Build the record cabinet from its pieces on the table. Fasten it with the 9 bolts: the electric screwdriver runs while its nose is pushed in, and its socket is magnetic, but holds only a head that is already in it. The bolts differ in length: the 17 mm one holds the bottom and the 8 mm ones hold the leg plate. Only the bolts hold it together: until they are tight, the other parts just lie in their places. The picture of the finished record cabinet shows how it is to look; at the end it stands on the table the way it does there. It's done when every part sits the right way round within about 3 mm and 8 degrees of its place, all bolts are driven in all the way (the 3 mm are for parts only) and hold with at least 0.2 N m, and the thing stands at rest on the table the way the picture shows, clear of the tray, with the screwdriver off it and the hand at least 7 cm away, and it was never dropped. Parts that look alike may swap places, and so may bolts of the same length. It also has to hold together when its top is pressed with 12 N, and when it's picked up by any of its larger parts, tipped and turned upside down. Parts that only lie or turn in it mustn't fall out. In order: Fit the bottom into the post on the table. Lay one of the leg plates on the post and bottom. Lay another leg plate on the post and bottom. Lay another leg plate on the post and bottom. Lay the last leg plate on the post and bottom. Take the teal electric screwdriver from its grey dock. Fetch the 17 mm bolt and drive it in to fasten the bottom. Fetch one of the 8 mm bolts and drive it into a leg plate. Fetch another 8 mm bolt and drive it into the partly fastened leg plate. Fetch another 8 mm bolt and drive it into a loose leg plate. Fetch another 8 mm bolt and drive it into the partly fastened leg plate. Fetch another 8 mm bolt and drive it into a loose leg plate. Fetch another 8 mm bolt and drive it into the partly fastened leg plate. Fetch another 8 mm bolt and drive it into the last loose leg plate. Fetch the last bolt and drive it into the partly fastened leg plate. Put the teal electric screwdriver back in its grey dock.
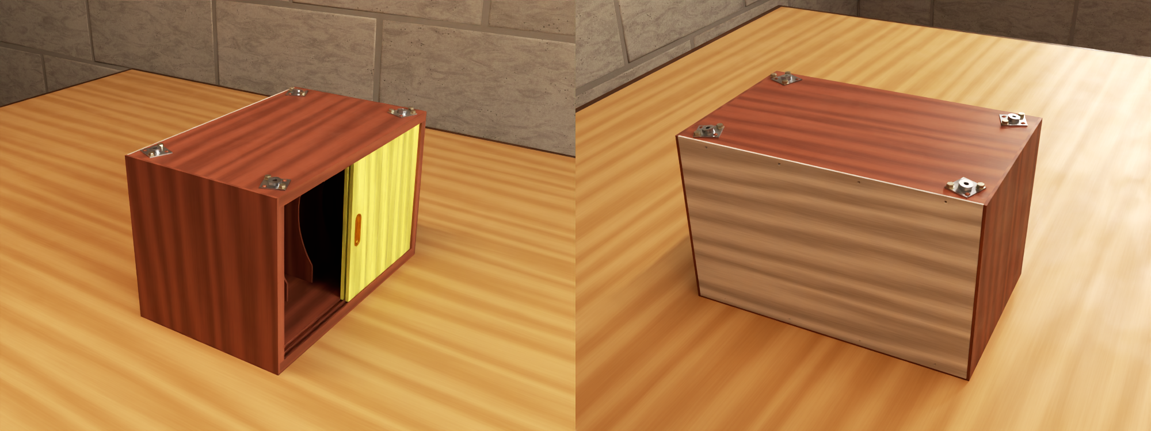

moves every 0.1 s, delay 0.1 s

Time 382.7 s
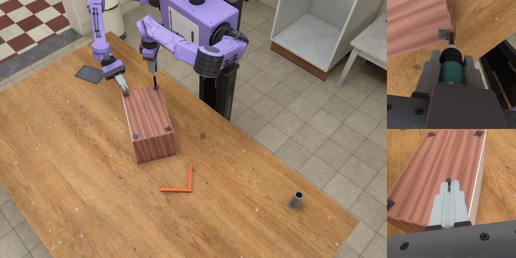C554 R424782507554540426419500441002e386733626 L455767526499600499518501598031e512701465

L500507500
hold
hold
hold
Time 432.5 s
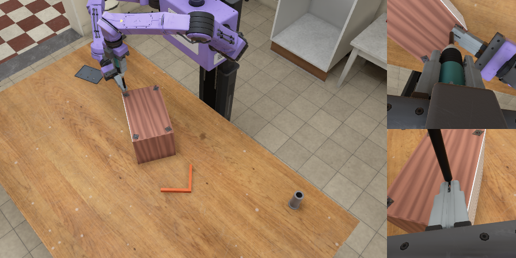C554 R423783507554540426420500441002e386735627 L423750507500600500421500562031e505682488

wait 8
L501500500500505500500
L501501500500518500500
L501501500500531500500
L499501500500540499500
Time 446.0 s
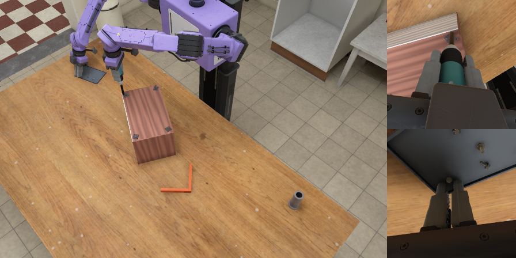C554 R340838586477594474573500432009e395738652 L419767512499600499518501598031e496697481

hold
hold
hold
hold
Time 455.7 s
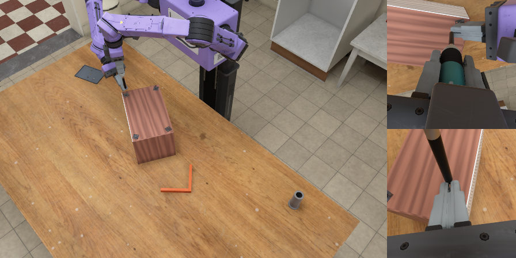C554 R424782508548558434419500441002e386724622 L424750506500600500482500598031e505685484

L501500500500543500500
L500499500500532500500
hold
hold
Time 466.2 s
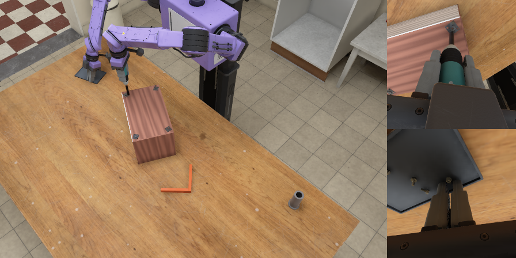C554 R358838577475594475570500429008e395736652 L424767511500600499518501598031e500692481

hold
L500505499
hold
hold
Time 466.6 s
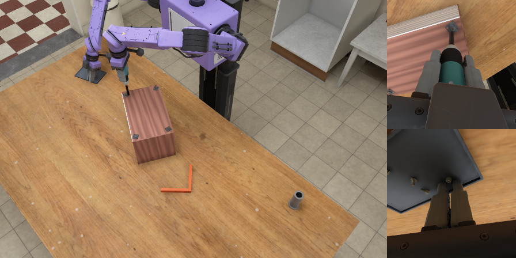C554 R358838577475594475570500429008e395736652 L424767511500600500518500598031e500692481

hold
hold
L500505500
hold
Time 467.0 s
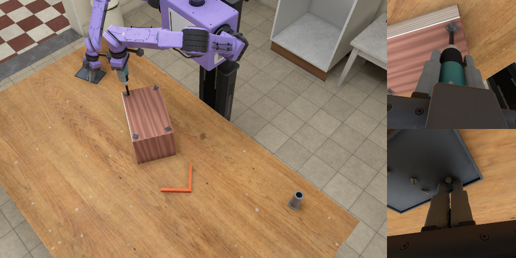C554 R358838577475594475570500429008e395736652 L424767511500600500518500598031e500692481

hold
hold
L500505499
hold
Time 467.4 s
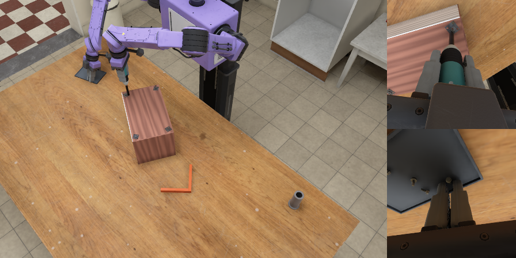C554 R358838577475594475570500429008e395736652 L424767511500600499518501598031e500692481

hold
L500505500
hold
hold
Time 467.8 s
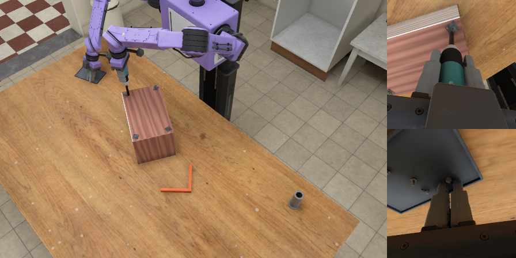C554 R358838577475594475570500429008e395736652 L424767511500600500518500598031e500692481

hold
hold
hold
hold
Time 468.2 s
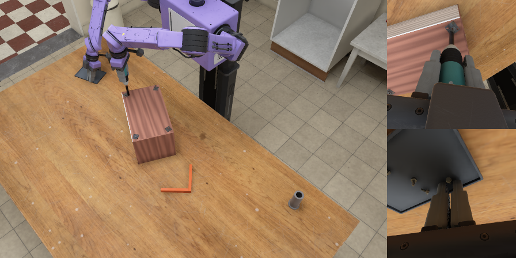C554 R358838577475594475570500429008e395736652 L424767511500600499518501598031e500692481

hold
hold
hold
hold
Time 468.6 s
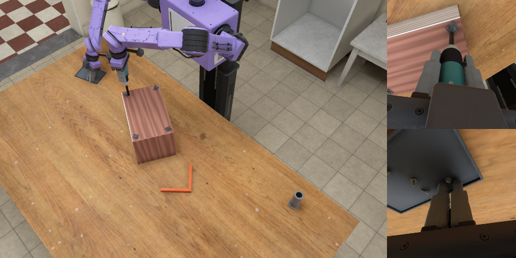C554 R358838577475594475570500429008e395736652 L424767511500600500518500598031e500692481

hold
hold
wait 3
R500501500500501500492
hold
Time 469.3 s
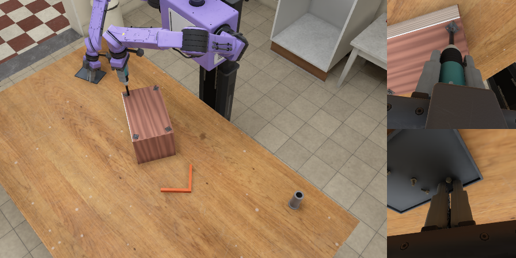C554 R358838577475594475570500429007e395736652 L424767511500600499518501598031e500692481

hold
R500499499 L500504499
R500497499500500499500 L500503499
R502489496497503496500 L500500499
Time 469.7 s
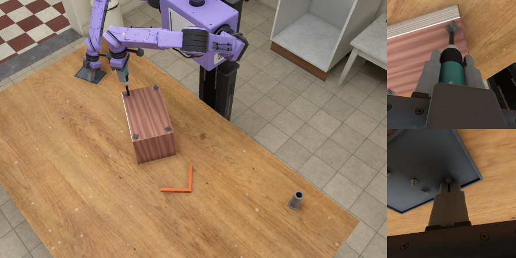C554 R359838577475594476570500428002e395736652 L424767511500600500518500598031e500692481

R506481492494508492500 L501498500
R514471483489517485500 L501495500
R523465475486525479500 L501493500
R532460466484530473500 L501488500500499500500
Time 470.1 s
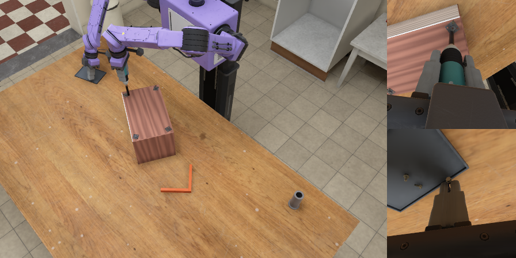C554 R361832574482594471560487421002e397735655 L424767511500600500518500598031e500692481

R538458460484531471500 L501483499500498500500
R542458457486530470500 L501479499500494500500e506493502
R544459455488528470500 L501477497500489500500
R544460454490526471500 L501474494500479500500
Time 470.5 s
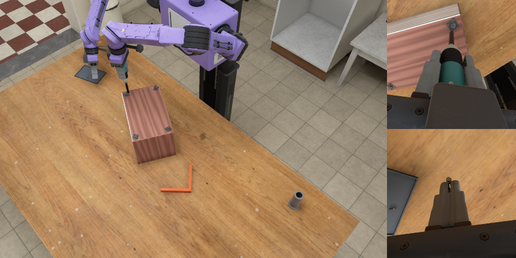C554 R373819561499591458522460411002e398734656 L425761511500600500514500599031e501690482

R545461453492524471500e491492486 L503472491500469500500
R546462453494523471500 L505471489500460500500
R547462453495522471500 L505471487500455500500e515479514
R547463453496522470500 L505475487500454500500
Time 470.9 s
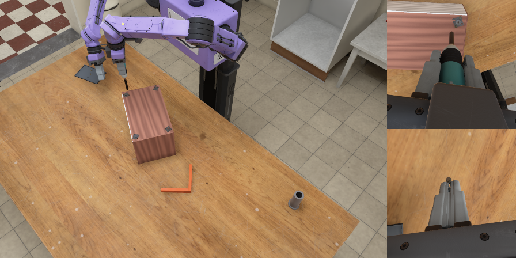C554 R389805544517584448478452415002e394730650 L426751508500600500473500596031e506683486

R546464452497521469500 L504480488500456500500
R546465451499521468500e487487469 L502486490500460500500
R546465451500521466500 L500491494499466500500
R547467451501520464500 L499496497499474500500e501494510
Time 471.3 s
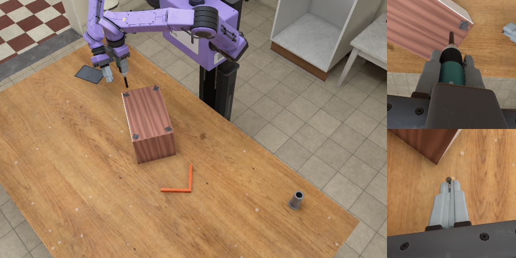C554 R402794531530576442448462424002e391726643 L426746504500600500436500577031e508679490

R547470451502520463500 L499499500499482500500
R543476454503517467500 L499500500500490500500
R537481458503513473500
R528488468502508482500
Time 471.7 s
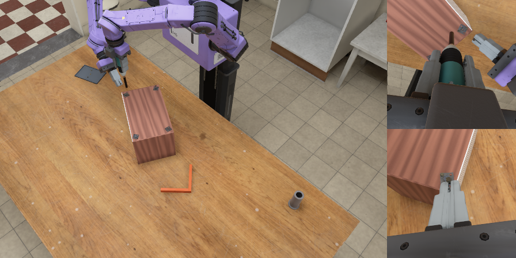C554 R418784514545562436422493438002e387722628 L426746504500600500421500562031e508677493

R519493478 L500500500
R511497488
hold
hold
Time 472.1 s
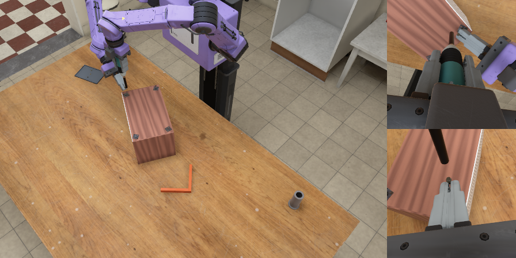C554 R423783508548559435419500441002e387722623 L426746504500600500421500562031e508677493

hold
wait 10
L499501502
L497503505
L495505508
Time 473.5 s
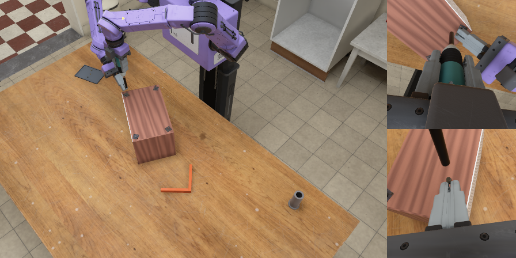C554 R424783508548559435419500441002e387722622 L426747504500600500421500562031e508677493

L494507509
L496506507
L499505504500500501500
R500499500 L500503502
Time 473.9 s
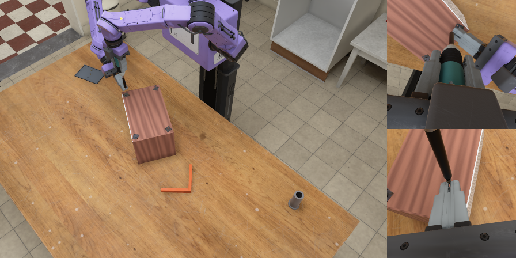C554 R423783508548559435419500441002e387722622 L424749506500600500421501562031e506678494

L501501500
hold
hold
hold
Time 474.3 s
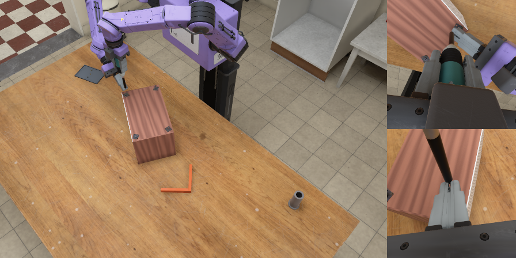C554 R423783508548559435419500441002e387722622 L424750507499600500421500562031e506678494

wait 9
L501500500
L500500499500506499500
L500501500500519499500
L499500500500532499500
L501500501499540500500
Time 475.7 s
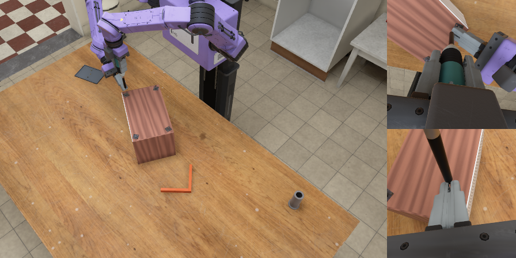C554 R423783508548559435419500441002e387722622 L424750507500600500432500574031e505679493

L501500499500543500500
R501499500 L501500500500544500500
L501500500500544500500
L501501499500544500500
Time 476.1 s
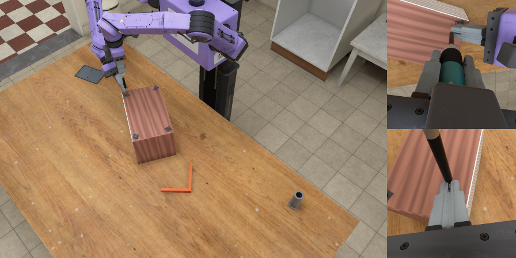C554 R424783508548559435419500441002e387722622 L424750507500600500476500597031e505683487

L500500500500544500500
L500500500500544500500
L500500501499538500500
L501499501499525500500
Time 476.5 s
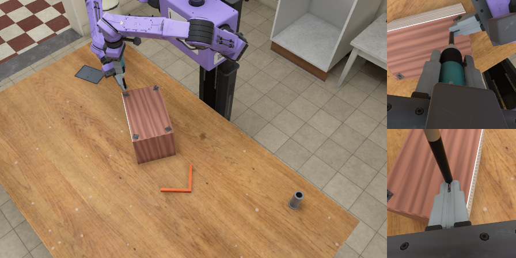C554 R424782508548559435419500441002e387722622 L424750507500600500524500597031e504687483

hold
hold
hold
hold
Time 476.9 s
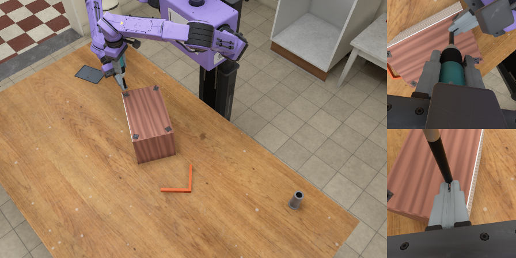C554 R424782508548559435419500441002e387722622 L424750507500600500534500594031e504687482

hold
hold
L500499500
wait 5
L498500503496500497500
L496501506493500495500
L494502509490500493500
L493502510489500493500
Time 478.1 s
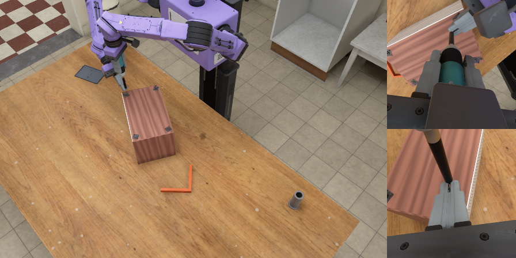C554 R424783508548559435419500441002e387722622 L424750508502600497534502594031e502687485

L495502508491500495500
L499501504495500498500
L503500495503500502500
L507499489509500506500
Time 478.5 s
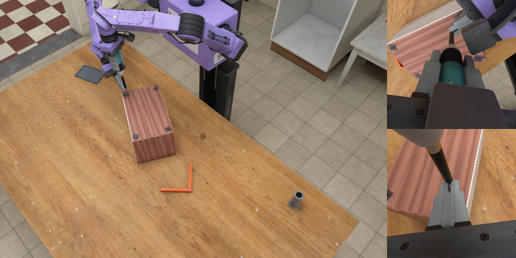C554 R423783508548559435419500441002e387722622 L422751511509599488534509594031e497686492

L510500485513500509500
L511501484514500510500
L511502485514500510500
L511502487513500510500
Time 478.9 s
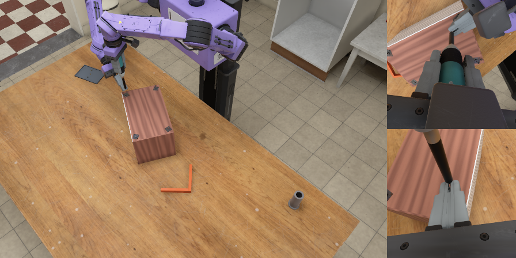C554 R424783508548559435419500441002e387722622 L424750507500600500534500594031e504687483

L507502491509500507500
hold
L498501502497500498500
L495500507492500495500
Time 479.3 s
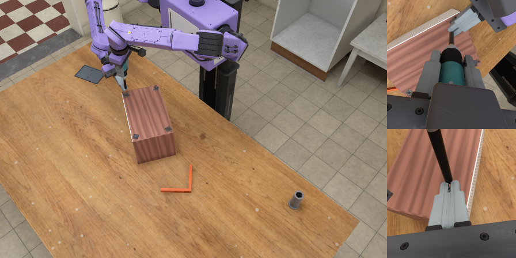C554 R424783508548559435419500441002e387721621 L427751503491599513534491593031e512690474

L493499510489500493500
L493499510489500493500
L496500508491500495500
hold
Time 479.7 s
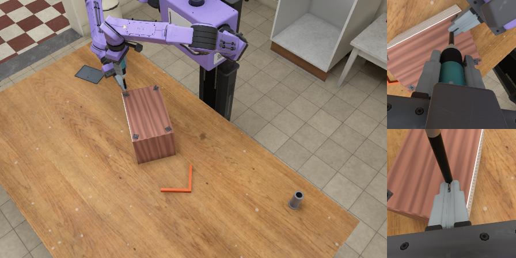C554 R424783508548559435419500441002e387721622 L425750506498600503534498594031e505687482

hold
hold
hold
L500501500
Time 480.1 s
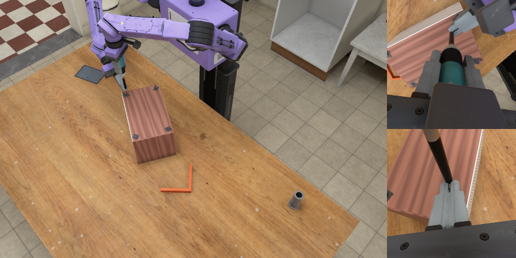C554 R424783508548559435419500441002e387721622 L424750507499600500534500594031e505686483

hold
hold
hold
hold
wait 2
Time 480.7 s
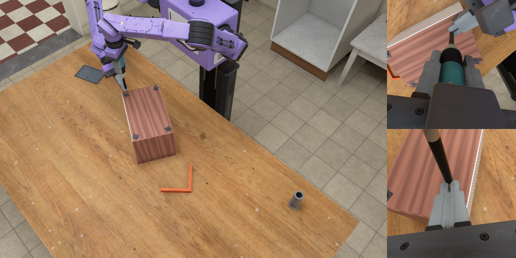C554 R424783508548559435419500441002e387721622 L424750507499600500534500594031e505686483

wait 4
L501500500
L501500500499494500500
L501500500499481500500
L500500498500468499500
L500500498500459499500
L500500499499456499500
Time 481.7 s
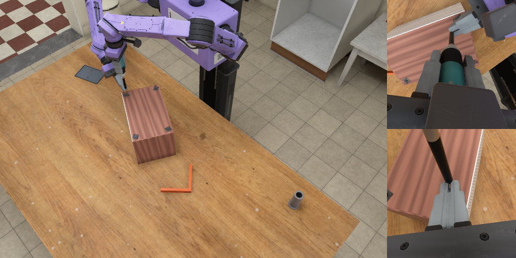C554 R424783508548559435420500441002e387722622 L424750507499600500518500598031e505685485

L501500500498456500500
L501499499499456500500
L501499500499456500500
L500500499499456499500
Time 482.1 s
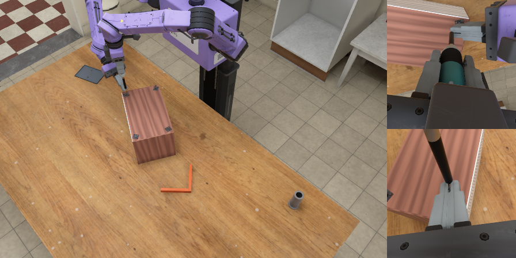C554 R424783508548559435420500441002e387722622 L424750506499600501463499593031e506679493

L500500499499456499500
L501500500499462500500
L501500500499475500500
hold
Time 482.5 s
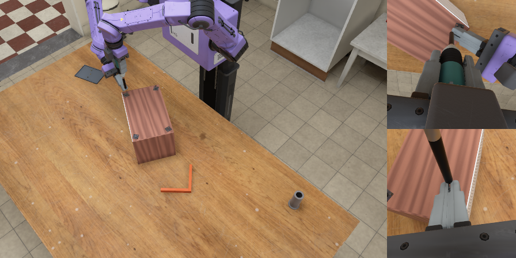C554 R424783508548559435419500441001e387722622 L424750506500600500425499566031e506675500

hold
L500500499
hold
hold
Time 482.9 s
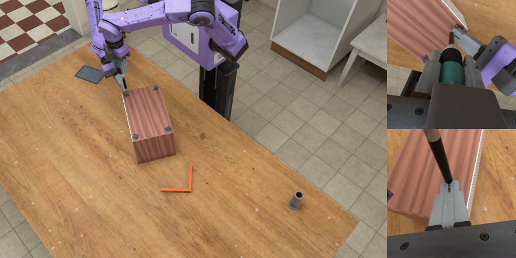C554 R424783508548559435419500441002e387722622 L424750506500600500421499561031e506675501

hold
hold
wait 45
R500500500499500500514
R500500500499500500508
